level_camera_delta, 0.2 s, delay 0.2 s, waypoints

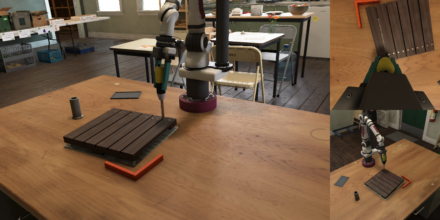R -38 321 1003, -18 97 -16, -67 0 75, 33. Camera 506, -3 38 92, 100 7 0

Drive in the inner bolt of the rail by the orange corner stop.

R501502499501500499467
